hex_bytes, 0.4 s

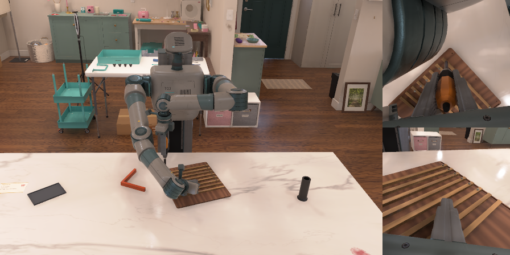R 45 985 1356, 37 46 81, 91 0 -41, 0. L -109 869 1453, 0 100 0, 24 0 97, 27. Base. Camera 1775, 1 45 89, 100 -3 0

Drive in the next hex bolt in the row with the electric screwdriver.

7FA8027FD800800800FFF8007FD738800800800DE6800800800
